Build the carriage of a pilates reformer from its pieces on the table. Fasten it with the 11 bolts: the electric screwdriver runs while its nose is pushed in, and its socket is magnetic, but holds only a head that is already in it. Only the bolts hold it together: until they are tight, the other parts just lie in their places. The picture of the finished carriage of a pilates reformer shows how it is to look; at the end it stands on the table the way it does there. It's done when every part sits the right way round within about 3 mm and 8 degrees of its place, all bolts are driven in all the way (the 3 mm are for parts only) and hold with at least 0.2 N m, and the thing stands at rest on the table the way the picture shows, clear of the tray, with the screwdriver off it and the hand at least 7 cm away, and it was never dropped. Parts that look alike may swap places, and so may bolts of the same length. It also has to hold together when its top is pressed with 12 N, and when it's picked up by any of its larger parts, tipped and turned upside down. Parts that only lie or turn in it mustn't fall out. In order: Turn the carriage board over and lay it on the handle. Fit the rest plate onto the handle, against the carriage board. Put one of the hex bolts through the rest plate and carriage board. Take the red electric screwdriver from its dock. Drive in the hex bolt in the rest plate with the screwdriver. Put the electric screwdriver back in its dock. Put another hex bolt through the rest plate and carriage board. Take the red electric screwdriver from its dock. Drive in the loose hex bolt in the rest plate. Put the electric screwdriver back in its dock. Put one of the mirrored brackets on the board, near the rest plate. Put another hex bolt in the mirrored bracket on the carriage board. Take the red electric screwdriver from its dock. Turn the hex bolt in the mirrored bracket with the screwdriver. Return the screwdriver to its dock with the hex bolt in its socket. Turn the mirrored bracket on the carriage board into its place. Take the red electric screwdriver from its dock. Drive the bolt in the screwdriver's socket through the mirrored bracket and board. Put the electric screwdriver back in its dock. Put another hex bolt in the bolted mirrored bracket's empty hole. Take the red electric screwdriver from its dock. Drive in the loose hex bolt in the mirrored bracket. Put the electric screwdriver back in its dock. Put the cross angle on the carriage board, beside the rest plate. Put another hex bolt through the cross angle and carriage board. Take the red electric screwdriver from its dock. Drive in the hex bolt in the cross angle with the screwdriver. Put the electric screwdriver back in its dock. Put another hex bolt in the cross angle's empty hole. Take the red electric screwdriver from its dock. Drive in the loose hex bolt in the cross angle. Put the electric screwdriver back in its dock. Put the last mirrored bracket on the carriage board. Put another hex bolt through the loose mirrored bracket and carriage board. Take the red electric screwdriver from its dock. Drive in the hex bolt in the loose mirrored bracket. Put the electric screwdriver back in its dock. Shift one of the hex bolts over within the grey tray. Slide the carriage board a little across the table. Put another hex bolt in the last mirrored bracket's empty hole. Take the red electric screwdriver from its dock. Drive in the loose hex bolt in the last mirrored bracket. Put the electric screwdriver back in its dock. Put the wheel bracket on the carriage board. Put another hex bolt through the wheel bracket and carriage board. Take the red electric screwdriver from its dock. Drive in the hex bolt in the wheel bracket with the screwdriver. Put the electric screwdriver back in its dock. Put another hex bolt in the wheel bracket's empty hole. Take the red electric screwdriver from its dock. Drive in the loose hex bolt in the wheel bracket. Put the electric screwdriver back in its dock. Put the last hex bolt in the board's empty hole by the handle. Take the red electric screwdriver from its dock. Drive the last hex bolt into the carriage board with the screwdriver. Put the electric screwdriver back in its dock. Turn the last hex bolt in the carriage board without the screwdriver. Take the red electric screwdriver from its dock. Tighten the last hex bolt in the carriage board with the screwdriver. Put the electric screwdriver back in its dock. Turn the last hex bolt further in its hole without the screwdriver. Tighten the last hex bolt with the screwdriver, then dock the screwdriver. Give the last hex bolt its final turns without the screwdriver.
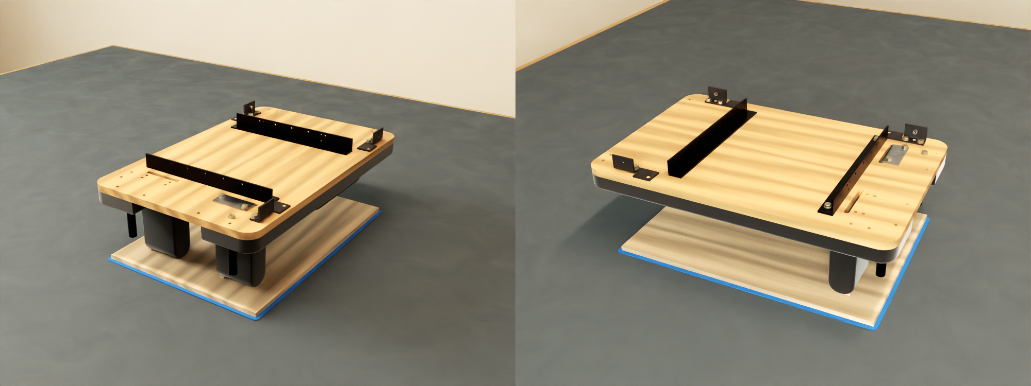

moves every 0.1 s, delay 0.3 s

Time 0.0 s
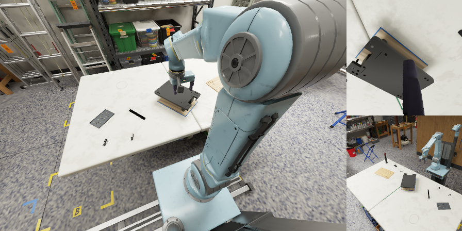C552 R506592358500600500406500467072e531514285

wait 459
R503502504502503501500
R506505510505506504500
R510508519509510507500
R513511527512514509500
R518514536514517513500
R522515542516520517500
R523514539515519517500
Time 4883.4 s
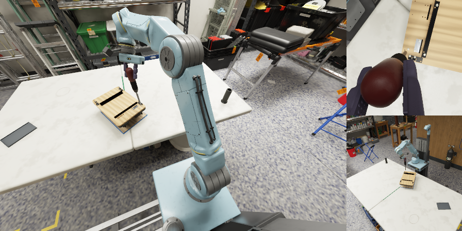C552 R448577369485589457406501533034e507534328

R478499476504528498500
R478498476503528500500
R479499477502528501500
R478499478502528501500
R478499477501528502500
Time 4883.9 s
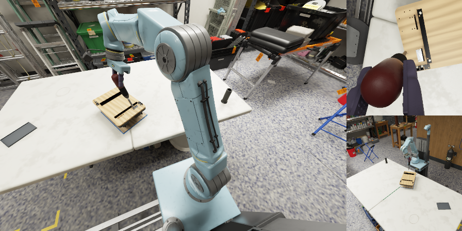C552 R437576357474593474431501572034e507526312

R478499476500528503500
R480498477500527505500
R482499480499524505500
R485499483499521505500
R488499487499516504500
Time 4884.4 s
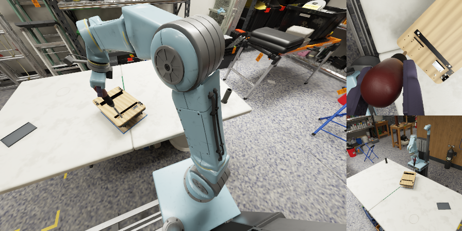C552 R425576345462592493477498597034e507521298

R492498489499511503500
R495499493499507502500
R497499495500504502500
R498499498500502501500
R499500499500502501500
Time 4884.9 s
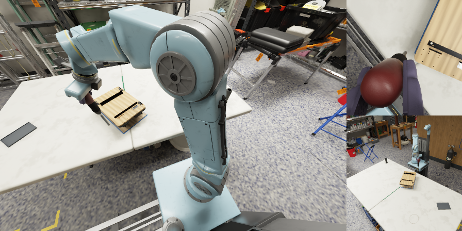C552 R417576336454589506513499599034e508519291

hold
hold
hold
hold
hold
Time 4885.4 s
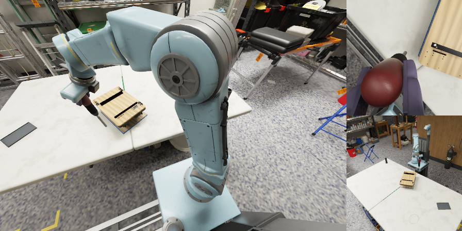C552 R416576335453588509518500598034e509518290

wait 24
R502499502
R506498507499501500500
R512498515499503500500
R517499523500504499500
R522500529500504499500
R526499534500505500500
R529500537500506500500
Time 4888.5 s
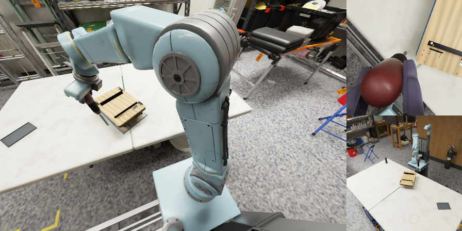C552 R418576339453588509520500598034e510518290

R530501539499507499500
R528501539499507499500
R529500539500506500500
R529500538500506500500
R528499537500506500500
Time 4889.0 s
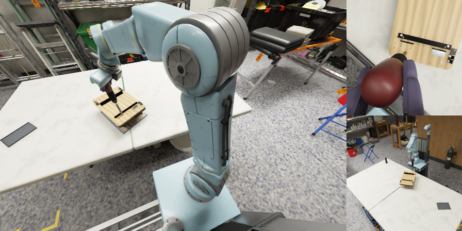C552 R433577357456589514530500595034e513518294

R527498537500506500500
R529498538500506500500
R531498540501507500500
R531499539501506500500
R530500539500506500500
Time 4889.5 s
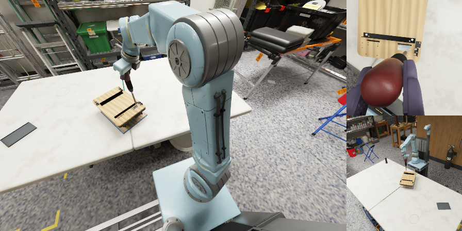C552 R448577378458589518541500591034e514520301

R530501540500506500500
R529501539500506500500
R529499538500506501500e506512525
R530498539501506501500
R532498538501506500500
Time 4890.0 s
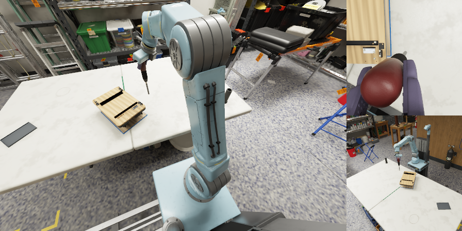C552 R465577400460589524551500586034e514524312

R528498534500506500500
R523500530500505501500
R517500523501504501500
R512499516501503500500
R508498511500502500500
